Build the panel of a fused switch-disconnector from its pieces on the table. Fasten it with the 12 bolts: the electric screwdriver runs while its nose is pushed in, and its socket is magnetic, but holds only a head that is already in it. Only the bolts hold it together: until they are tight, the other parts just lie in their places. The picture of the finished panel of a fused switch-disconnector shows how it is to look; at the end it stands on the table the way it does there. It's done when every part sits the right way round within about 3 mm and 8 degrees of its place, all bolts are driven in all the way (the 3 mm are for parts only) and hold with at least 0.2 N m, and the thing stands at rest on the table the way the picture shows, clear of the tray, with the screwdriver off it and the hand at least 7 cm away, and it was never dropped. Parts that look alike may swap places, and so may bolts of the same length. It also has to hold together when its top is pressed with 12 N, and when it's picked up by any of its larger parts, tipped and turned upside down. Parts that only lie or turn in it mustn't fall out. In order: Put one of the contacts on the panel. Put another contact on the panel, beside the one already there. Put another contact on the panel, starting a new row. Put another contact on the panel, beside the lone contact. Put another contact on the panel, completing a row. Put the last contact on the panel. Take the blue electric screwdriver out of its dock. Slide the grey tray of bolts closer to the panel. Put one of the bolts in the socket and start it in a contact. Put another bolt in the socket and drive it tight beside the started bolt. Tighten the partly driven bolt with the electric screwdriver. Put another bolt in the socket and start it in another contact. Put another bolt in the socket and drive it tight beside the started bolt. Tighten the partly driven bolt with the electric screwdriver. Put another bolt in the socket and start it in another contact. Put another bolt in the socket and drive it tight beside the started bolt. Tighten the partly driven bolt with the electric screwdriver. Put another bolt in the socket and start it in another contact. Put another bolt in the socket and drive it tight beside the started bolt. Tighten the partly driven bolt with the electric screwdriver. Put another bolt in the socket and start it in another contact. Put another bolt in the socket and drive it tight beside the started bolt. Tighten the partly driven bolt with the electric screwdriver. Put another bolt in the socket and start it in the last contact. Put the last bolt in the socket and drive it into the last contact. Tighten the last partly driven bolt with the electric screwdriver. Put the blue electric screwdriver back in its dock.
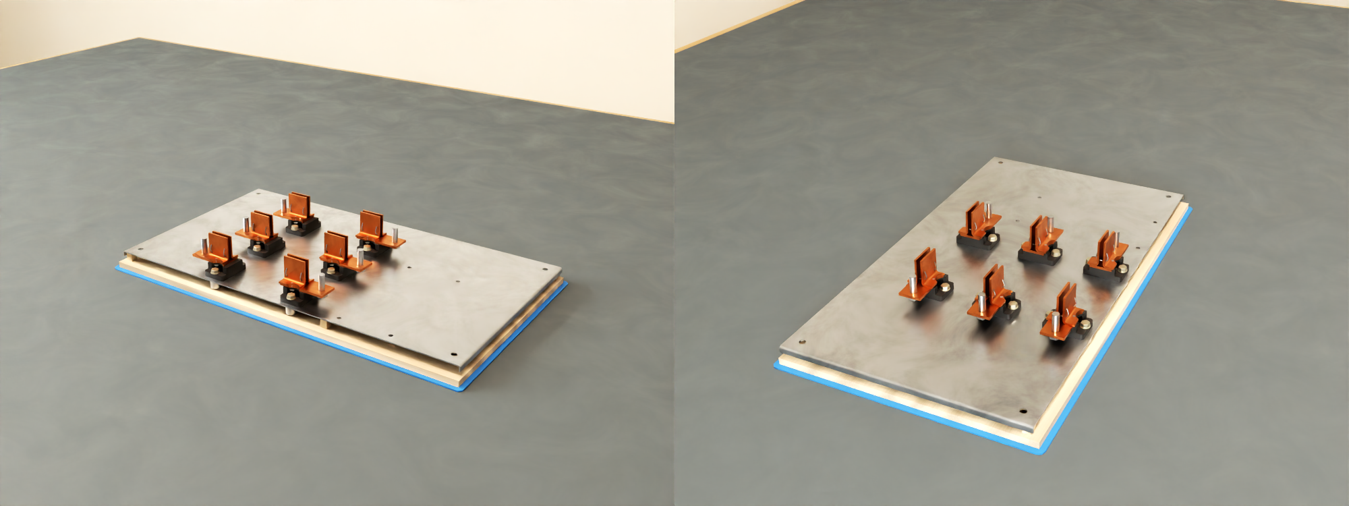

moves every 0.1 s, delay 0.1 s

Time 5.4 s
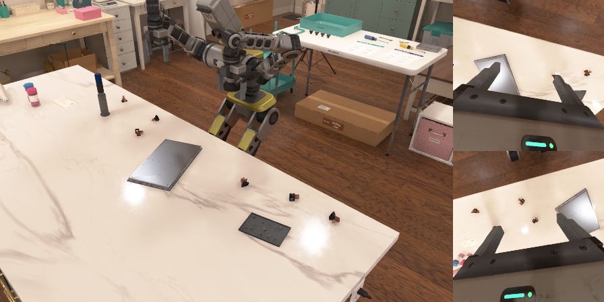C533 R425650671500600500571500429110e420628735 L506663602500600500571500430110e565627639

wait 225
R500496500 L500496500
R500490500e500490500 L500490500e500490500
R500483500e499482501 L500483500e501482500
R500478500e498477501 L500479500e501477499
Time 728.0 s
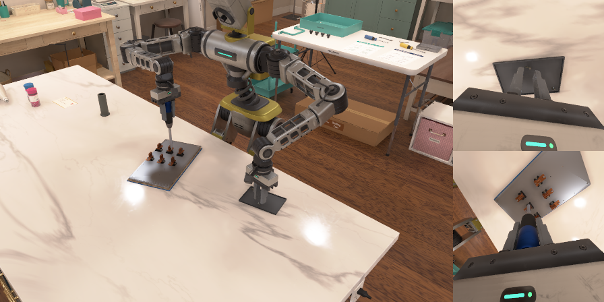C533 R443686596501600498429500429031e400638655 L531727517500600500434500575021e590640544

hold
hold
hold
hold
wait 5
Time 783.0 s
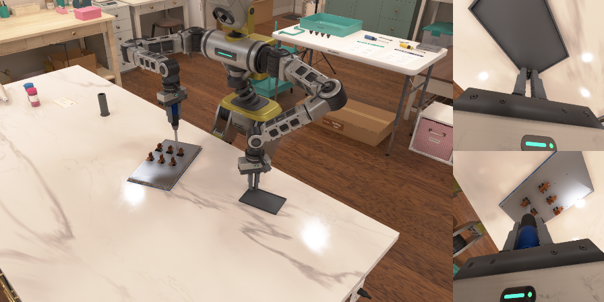C533 R449688593502600498429500429031e402635650 L526729537500600500402500479010e587636542

R501503499 L500503498
R500503500
R500502500 L500502500
R500501500
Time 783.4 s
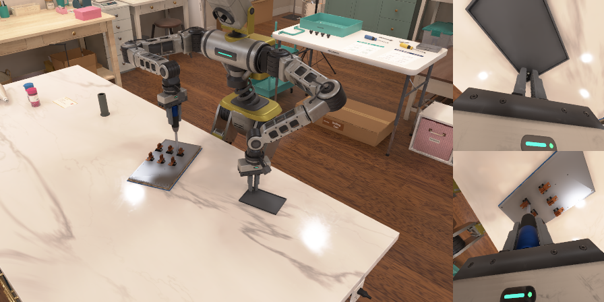C533 R449689593501600498429500429031e402636650 L526730536500600500402500478010e587636542

R501501500 L500502500500500500503
R501501500 L500502500500500500503
L500502500500500500493
R500500501
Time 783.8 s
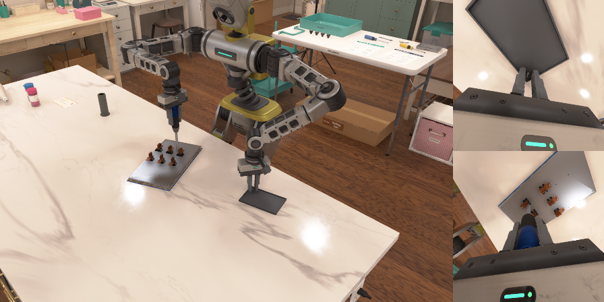C533 R449690593502600498429500429031e402637650 L526730536500600500402500478014e586636542

R499500502
R498500501 L501501499
R498500499 L501500498
R499500497 L502500495
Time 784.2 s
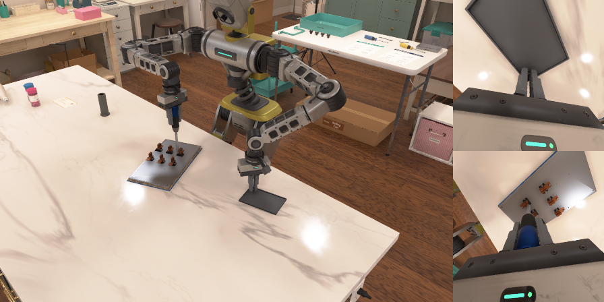C533 R449690594502600498429500429031e402637650 L526730536500600500402500478006e587636542

R501500498 L502500491
R502499500 L502501489
R502499502 L502501491
R500500502 L501501495
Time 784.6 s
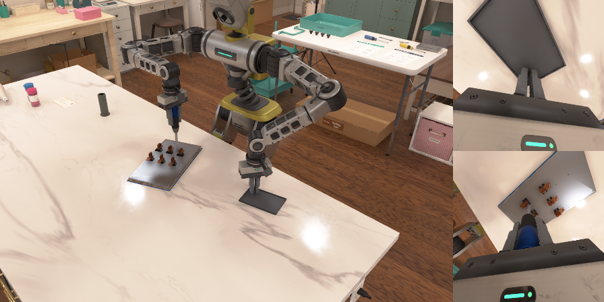C533 R449690593501600498429500429031e402637650 L526730532500600500402500478006e587636542

L501502498500500500505
R499500500
R500500499 L500501500
R500501500
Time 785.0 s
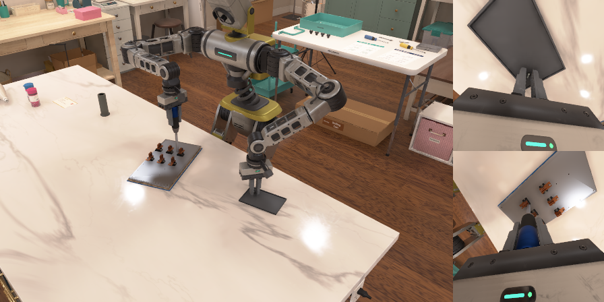C533 R449690594502600498429500429031e402637650 L527730532500600500402500478011e587636542

hold
L499498500
L500496500
L500493500
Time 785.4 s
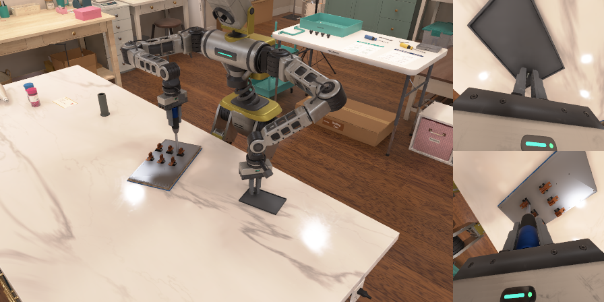C533 R449691594502600498429500429031e402637650 L527730532500600500402500478011e587636542

L500493500
L500496500
hold
hold
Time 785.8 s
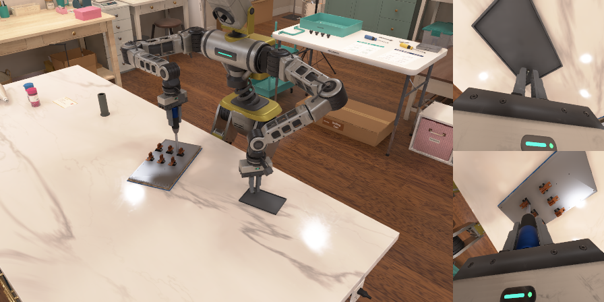C533 R449691594502600498429500429031e402637650 L527728531500600500402500478011e588636543

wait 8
R500500501 L500499502505500501500
R500501501 L499497506513500502500
L499497508518500503497
R501501500 L498499509520500504506
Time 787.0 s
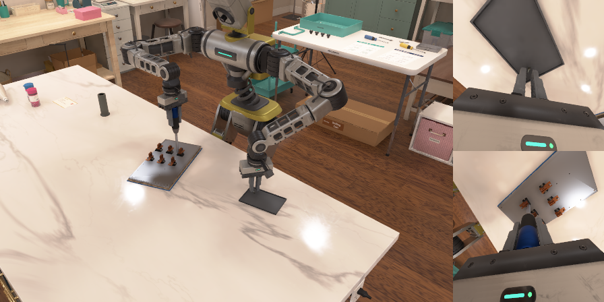C533 R449691594502600498429500429031e402637650 L526727533498599512402500478011e588636543

R501500501 L498500507516500504500
R500500502 L498500503508500502500
hold
R499500500
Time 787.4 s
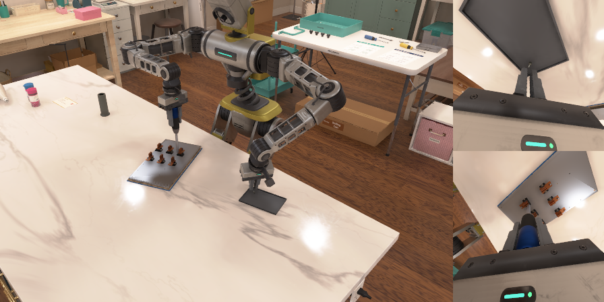C533 R449691594501600498429499429031e402637650 L526727535493595530402500478007e586637542

R499500498
R500500497
R501500499
R502500501
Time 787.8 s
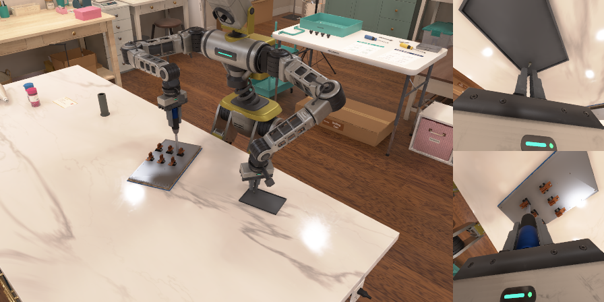C533 R449691594502600499429500429031e402638650 L526727535494595530402500478007e586637542

R501500502
R499501501
hold
hold
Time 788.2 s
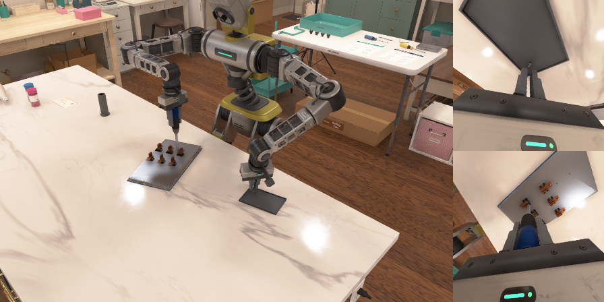C533 R449691594501600498429500429031e402637650 L526727535494595530402500478007e586637542

R500501499
hold
hold
hold
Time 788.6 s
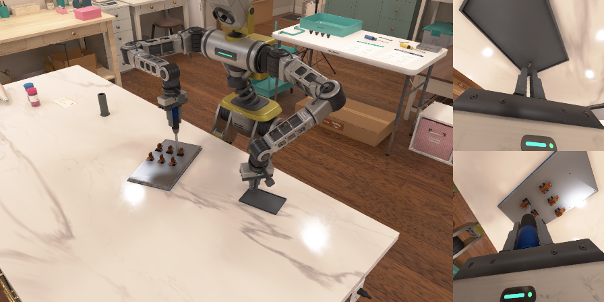C533 R449691594502600499429500429031e402638650 L526727535494595530402500478007e586637542

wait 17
R500502500
R501503500
R501504500
hold
R500504500
hold
